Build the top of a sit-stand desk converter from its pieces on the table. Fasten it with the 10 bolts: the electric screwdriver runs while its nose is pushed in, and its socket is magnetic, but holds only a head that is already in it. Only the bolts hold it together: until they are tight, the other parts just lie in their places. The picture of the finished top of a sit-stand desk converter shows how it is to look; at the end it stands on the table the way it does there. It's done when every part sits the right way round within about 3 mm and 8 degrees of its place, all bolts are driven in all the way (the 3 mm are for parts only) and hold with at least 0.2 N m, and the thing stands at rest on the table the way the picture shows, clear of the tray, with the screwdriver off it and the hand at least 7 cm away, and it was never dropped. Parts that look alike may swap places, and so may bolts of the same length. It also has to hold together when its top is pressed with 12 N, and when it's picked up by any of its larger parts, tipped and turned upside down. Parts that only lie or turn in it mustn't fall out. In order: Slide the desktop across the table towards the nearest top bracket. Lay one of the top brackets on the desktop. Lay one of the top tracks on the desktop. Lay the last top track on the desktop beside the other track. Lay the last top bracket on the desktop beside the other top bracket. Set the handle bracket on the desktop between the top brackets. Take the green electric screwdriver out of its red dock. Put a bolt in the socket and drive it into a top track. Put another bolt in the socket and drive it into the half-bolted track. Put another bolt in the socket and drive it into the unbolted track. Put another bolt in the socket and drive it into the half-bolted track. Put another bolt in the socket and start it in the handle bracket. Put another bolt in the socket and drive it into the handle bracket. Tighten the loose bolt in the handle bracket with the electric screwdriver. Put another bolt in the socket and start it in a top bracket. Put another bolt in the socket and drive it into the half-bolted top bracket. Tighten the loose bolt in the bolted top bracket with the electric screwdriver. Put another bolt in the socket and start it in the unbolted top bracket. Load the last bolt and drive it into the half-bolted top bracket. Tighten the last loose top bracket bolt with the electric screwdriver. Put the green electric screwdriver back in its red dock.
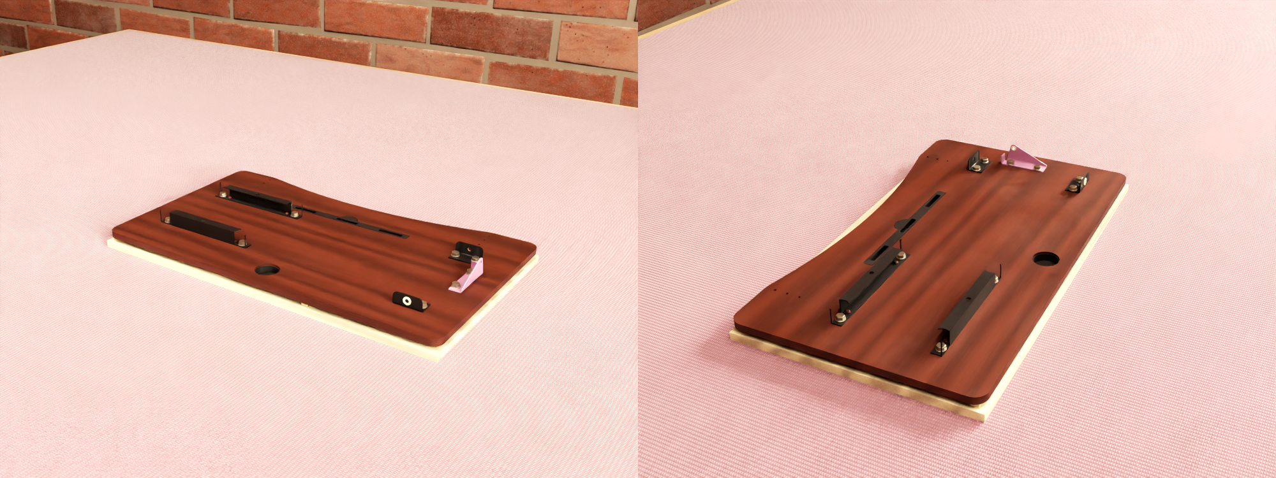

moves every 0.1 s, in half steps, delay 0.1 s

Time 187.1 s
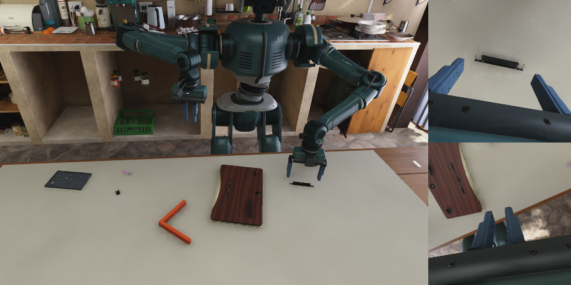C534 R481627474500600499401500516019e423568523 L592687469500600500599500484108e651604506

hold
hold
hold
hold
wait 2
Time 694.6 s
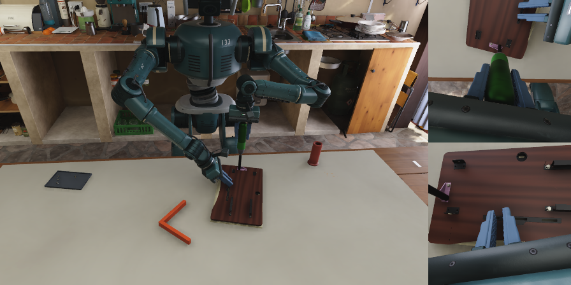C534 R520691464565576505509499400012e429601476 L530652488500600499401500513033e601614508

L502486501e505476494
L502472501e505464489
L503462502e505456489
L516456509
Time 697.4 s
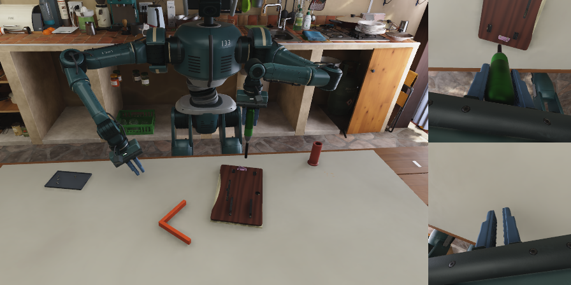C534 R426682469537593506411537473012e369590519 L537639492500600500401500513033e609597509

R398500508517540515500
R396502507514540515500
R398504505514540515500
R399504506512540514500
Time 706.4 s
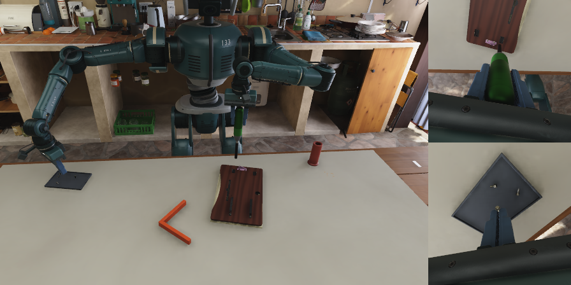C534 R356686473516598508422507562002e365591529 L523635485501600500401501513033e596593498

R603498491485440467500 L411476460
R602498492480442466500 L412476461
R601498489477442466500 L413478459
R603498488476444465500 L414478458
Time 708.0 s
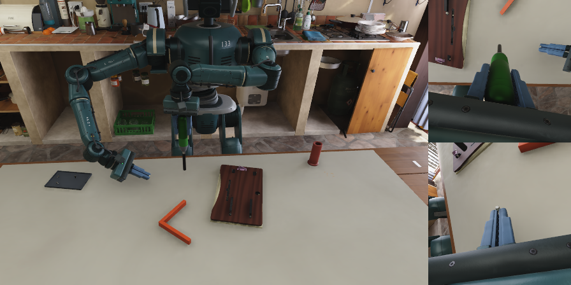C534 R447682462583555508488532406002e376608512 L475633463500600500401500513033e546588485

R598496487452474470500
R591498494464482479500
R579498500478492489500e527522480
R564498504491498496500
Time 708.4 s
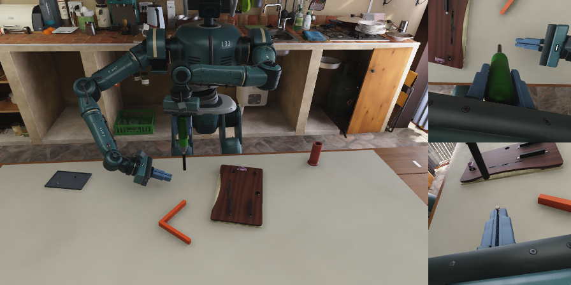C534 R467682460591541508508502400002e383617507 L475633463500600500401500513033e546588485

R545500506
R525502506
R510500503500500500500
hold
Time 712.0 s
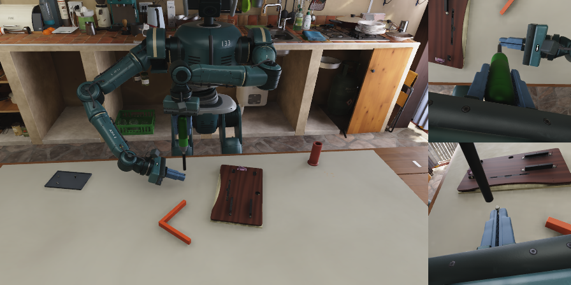C534 R475681461591540507508500400002e385618505 L475633463500600500401500512033e546588485

L501506496
L500506497
L500506497
L498508499
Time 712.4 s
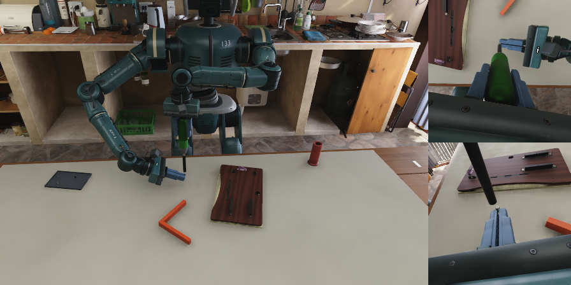C534 R475681461591540507508500400002e385618505 L476634462500600500401500512033e546589485

R499498502 L500508500
L500508503
L502506501
hold
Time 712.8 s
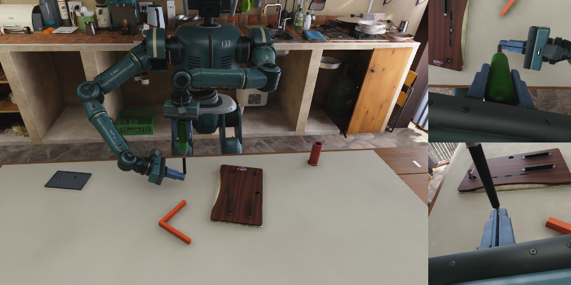C534 R475681461591540507508500400002e385617505 L475636462500600500401500513033e546589485

L500500500
hold
hold
L500498500
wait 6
R500500500
hold
hold
hold
hold
hold
L500498500499496502500
L500500500499482502500
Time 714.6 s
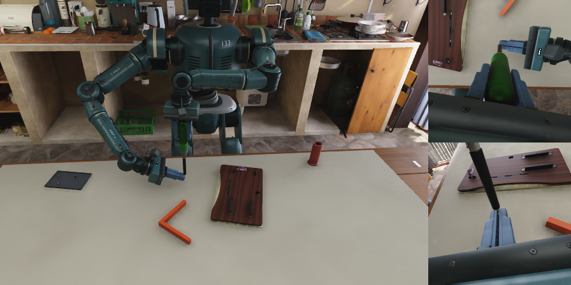C534 R475681461591540507508500400002e385618505 L476637462500600500401500513033e546590485

L500500500500468500500
L500500500501462498500
L500500500500460500500
L499500502500462500500
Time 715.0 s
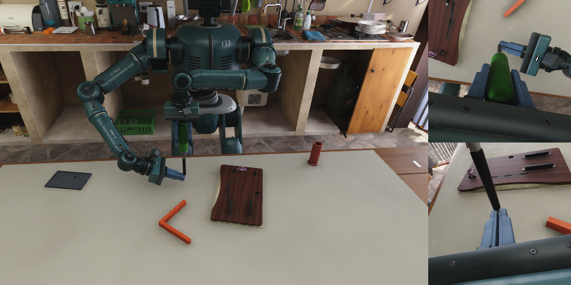C534 R475681461591541507508500400002e385618505 L475637462500600500400500493033e546590485

L497500500500462500500
L498500499500462500500
L500500497500462500500
L501500498500462500500
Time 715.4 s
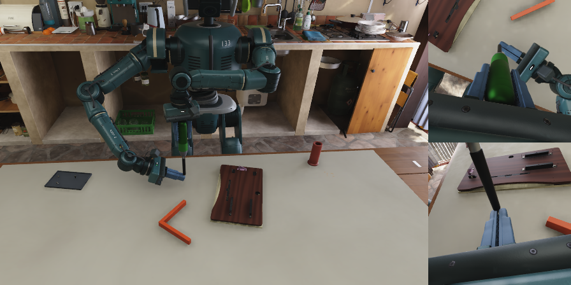C534 R475682461591541507508500400002e385618505 L475637462500600500406500465033e546590485

L503500500500462500500
L503500500500462500500
L502500501500462500500
L500500503500462500500
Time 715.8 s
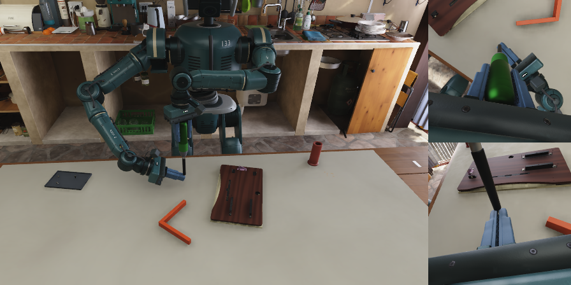C534 R475682461591541507508500400002e385618505 L475637462500600500420500440033e546590485

L498500503500462500500
L497500500500462500500
L497500500500462500500
L500500500500462500500
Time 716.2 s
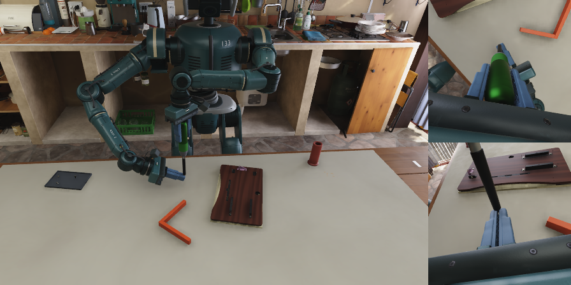C534 R475682461591541507508500400002e385618505 L475637462500600499441500420033e546591485

L501500498500474500500
L501500498500522500500
L500500500500568500500
R500498500 L500500500500590500500
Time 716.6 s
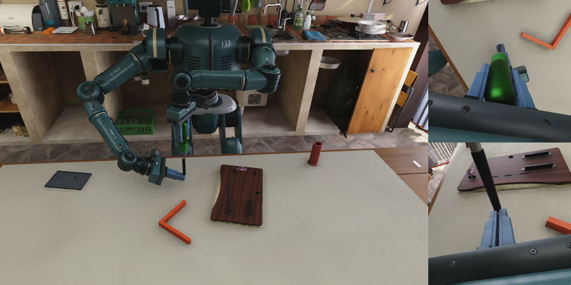C534 R475682461591541507508500400002e385618505 L475637462500600500443500418033e546590485

L500500500500594500500
L500498500500594500500
L499498502500594500500
L499500502499596502500
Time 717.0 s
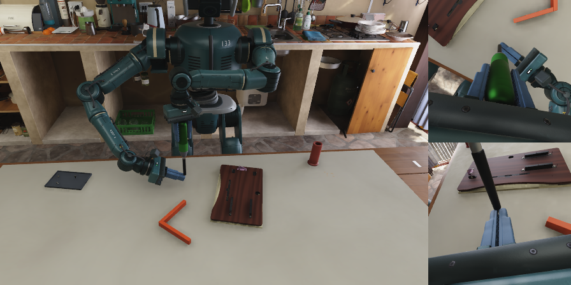C534 R475681461591540508508500400001e385617505 L475637462501600500404501473033e546589485

L500500500500588503500
L500498500502544501500
L500498500500496500500
L499498502500484500500
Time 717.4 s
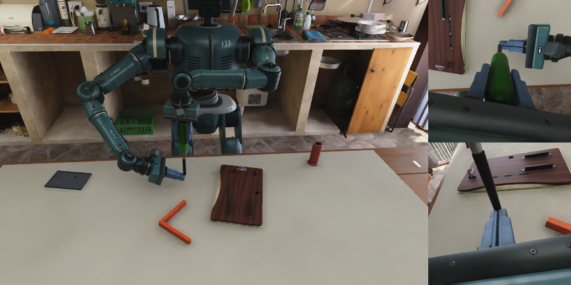C534 R475681461591540508508500400002e385617505 L475637462500600500402500518033e546589485

hold
hold
hold
Le503478500
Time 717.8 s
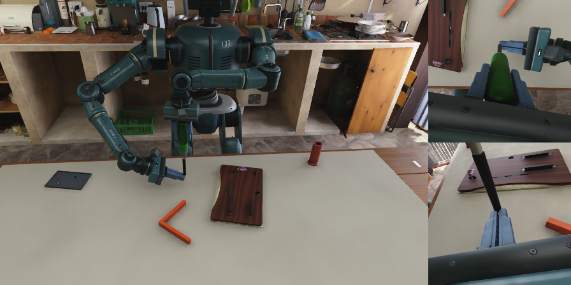C534 R475681461591540508508500400002e385618505 L475637462500600500401500512033e546589485

hold
hold
hold
hold
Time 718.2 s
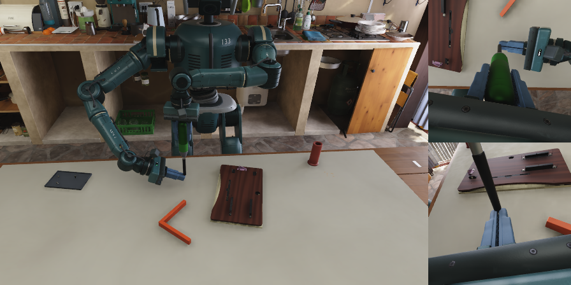C534 R475681461591540508508500400002e386617505 L475638462500600500401500512033e546587485

hold
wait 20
R500502500500500500514
R500502500500500500510
L500498500
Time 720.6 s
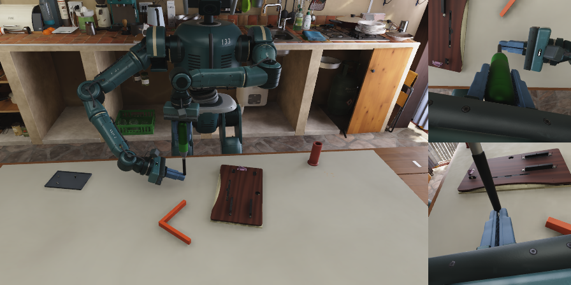C534 R475681461591540507508500400007e386617505 L475637462500600500401500512033e546587485

hold
hold
L503488502
L506474505
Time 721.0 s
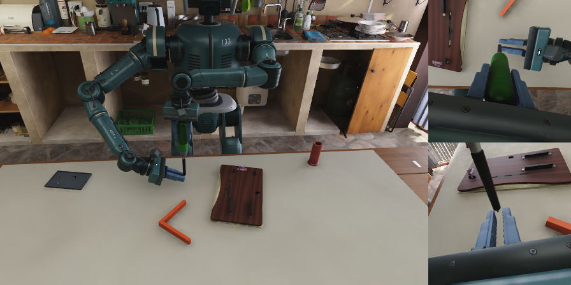C534 R475682461591540508508500400012e386617505 L475637462500600500401500512033e546587485

L530476519
L563492539
R500500500499500502500 L584504548
R501502498499500504500 L586508552
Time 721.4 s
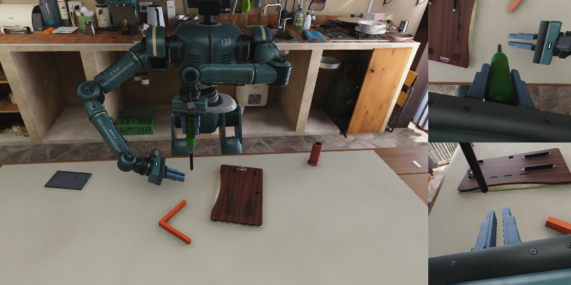C534 R475681461591540507508500400012e386617505 L484634467500600499401500512033e555585485

R527506497499500512500 L587508553
R567508496498500520500 L590508553
R594504496498500526500 L592508554
R600500496497500528500 L589508557
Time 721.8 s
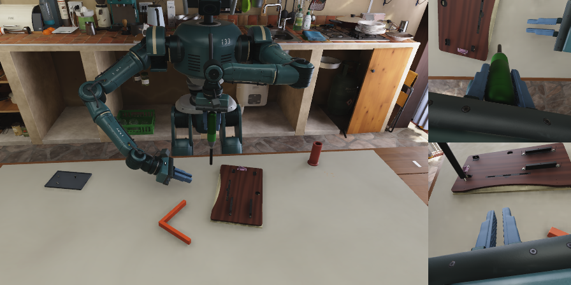C534 R487683460585552507508500400012e392614498 L506637480500600499401500512033e580587490

R598498497496500529500e581444418 L588506556
R602500499496500529500 L588506552
R598500497497500528500 L569518540
R592500492497500528500 L541532525
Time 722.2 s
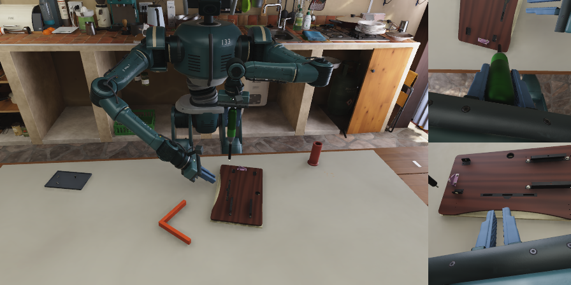C534 R509683460573568506509499400012e412602481 L523639490500600499401500512033e597589499

R569514493499502522500 L516530512
R543534499498502513500 L505518504
R518540503 L500506500
R503532502500500503500
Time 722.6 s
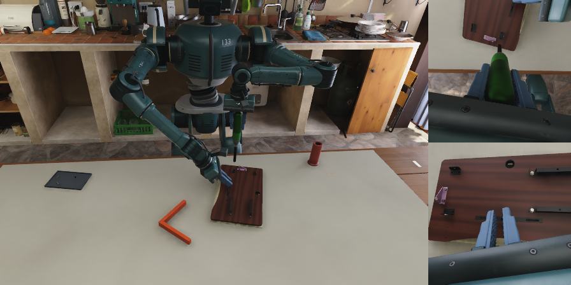C534 R520688459565576505509499400012e429598476 L525644491500600500401500512033e600592500

R498520499
R499510502500500500500
R499504502
hold
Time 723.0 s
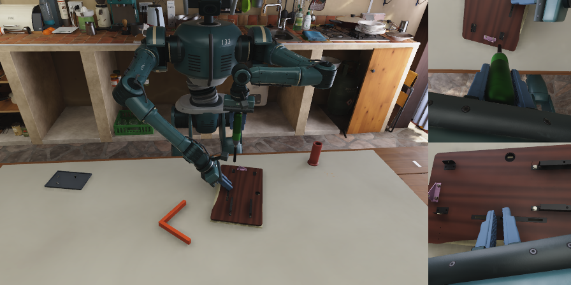C534 R519691459565576505509499400012e430601476 L525644491500600500401500512033e600592500

hold
hold
hold
hold
hold
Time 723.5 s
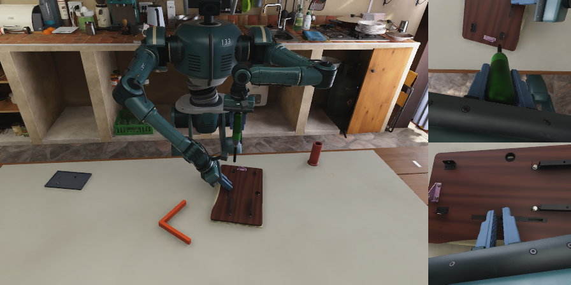C534 R519691459565576505509499400012e430601476 L525644491500600500401500512033e600592500

hold
hold
hold
hold
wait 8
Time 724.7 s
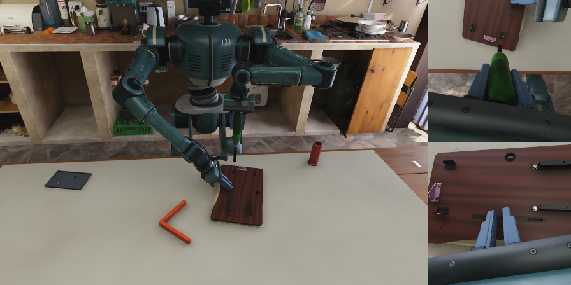C534 R519691459565576505509499400012e430601476 L525644491500600500401500512033e600592500

hold
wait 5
L500500500
L500502497
L499502494
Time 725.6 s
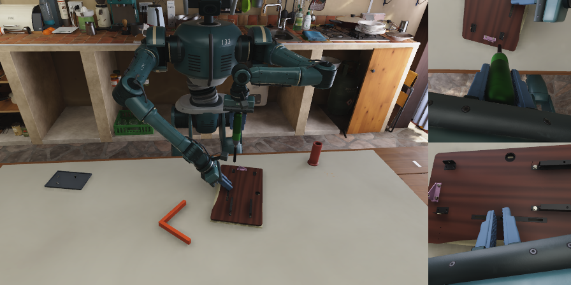C534 R519691459565576505509500400012e430601476 L525644491500600500401500512033e600592500

L499504492
L499504492
L499504492
L499504492
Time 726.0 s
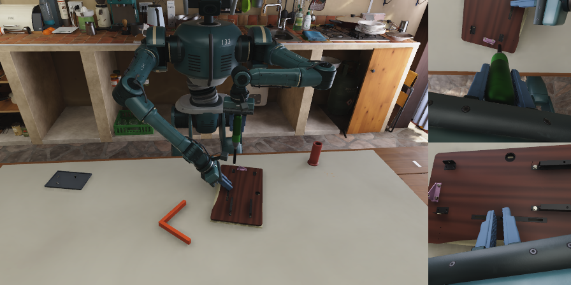C534 R519691459565576505509500400012e430601476 L525645490500600500401500513033e599593500

L500504493
L499506494
L501508496
L500508497
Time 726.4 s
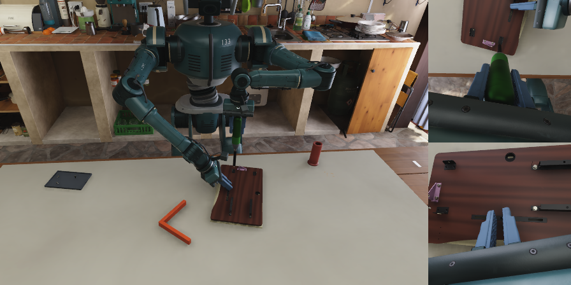C534 R519691459565576505509500400012e430601476 L525647488500600500401500513033e599594500

L498508499
L498508499
L500508500
L500506500
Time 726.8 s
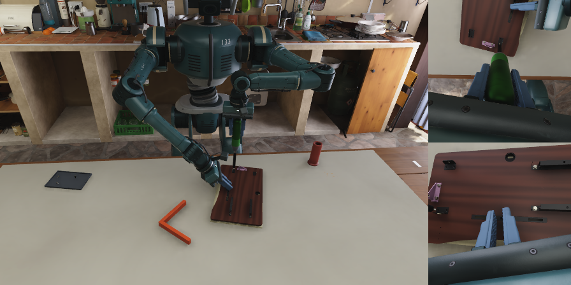C534 R519691459565576505509500400012e430601476 L525649488500600500401500513033e599595500

L500504500
L498504499
R500500500 L500498500
hold
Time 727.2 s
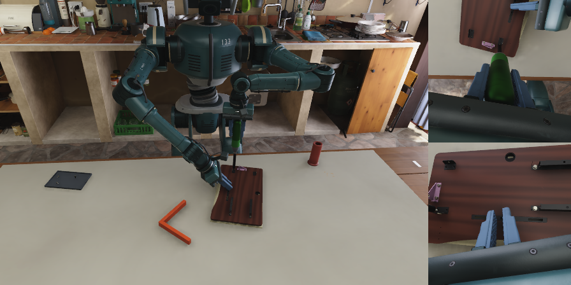C534 R519691459565576505509499400012e430601476 L525650488500600500401500512033e599595500

hold
hold
hold
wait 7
L498498499
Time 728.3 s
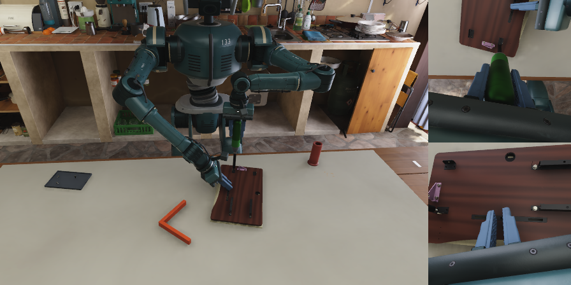C534 R519691459564576505509500400012e430600476 L525650488500600500401500512033e599595500

L500500497
L501500496
L502502497
L503502500
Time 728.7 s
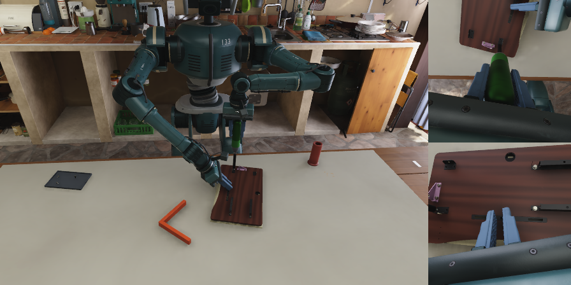C534 R519691459564576505509500400012e430600476 L525650487500600500401500513033e599595500

L500500503
L499498504
L498500503
L494500501
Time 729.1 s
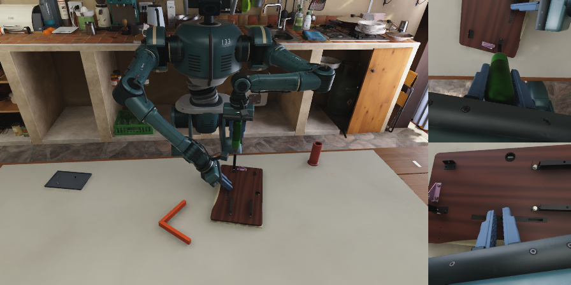C534 R519691459564576505509500400012e430600476 L525650488500600500401500512033e599595500

L495500496
L498502496
L502502497
L504502498
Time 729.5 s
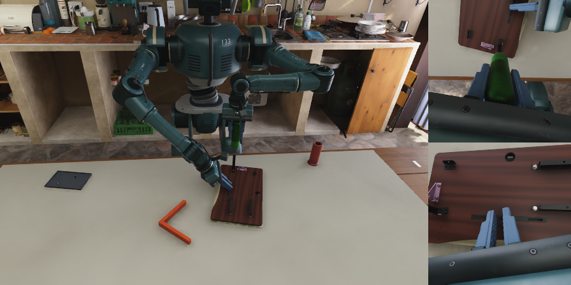C534 R519691459564576505509500400012e430600476 L524651487500600500401500512033e598596500

hold
L503502502
hold
L500502503
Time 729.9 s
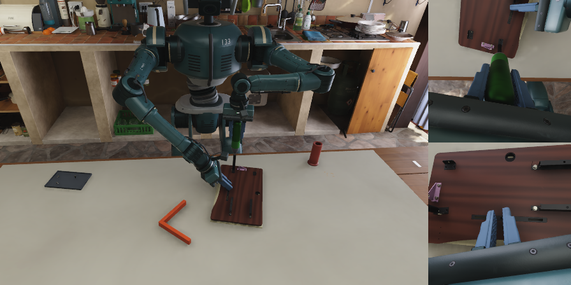C534 R519691459565576505509500400012e430601476 L525651487500600499401500512033e599596500

hold
L500500500
L500500500
hold
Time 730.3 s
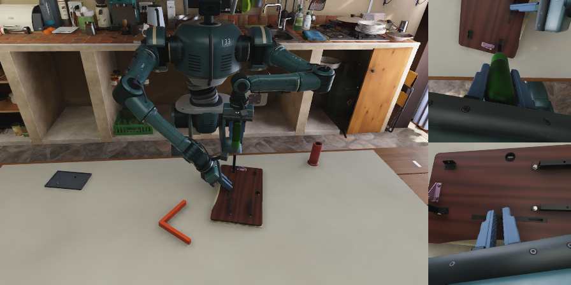C534 R519691459565576505509500400012e430601476 L525651488500600500401500512033e599596500

hold
hold
Le497550508
hold
hold
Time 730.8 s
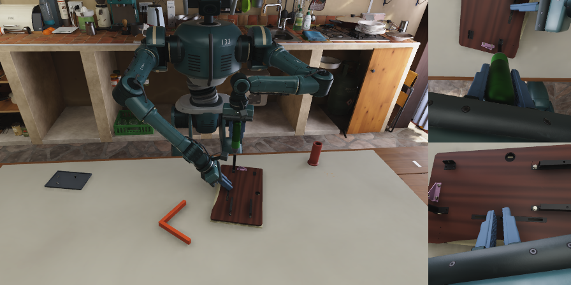C534 R519691459564576505509500400012e430600476 L525651488500600500401500512033e598599501

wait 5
L501500498
L504500498
L503500500
L500500503
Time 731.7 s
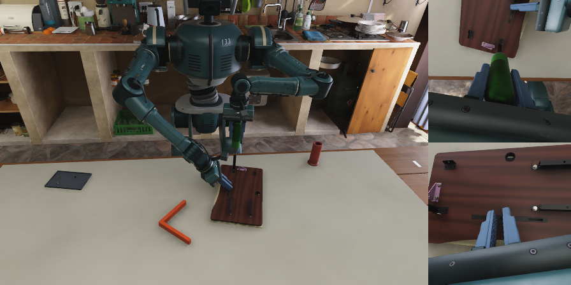C534 R519691459565576505509500400012e430600476 L525651487500600500401500512033e598602501

L498500503
L496500502
L496500499
L497500498
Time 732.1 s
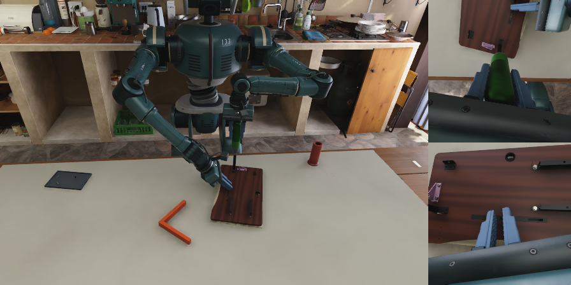C534 R519691459564576505509500400012e430600476 L525651488500600499401501513033e598602501

L500502497
L502500497
L504500498
L503500500
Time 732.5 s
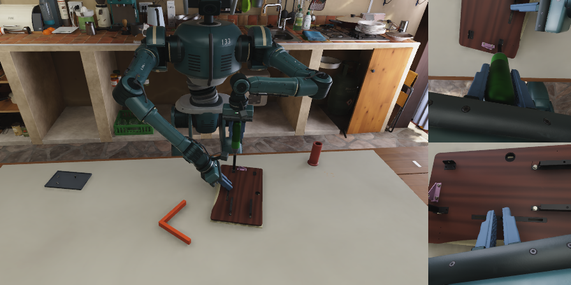C534 R519691459564576505509500400012e430600476 L525651487500600500401500513033e598602501

L502502504
L500500503
L499500502
hold
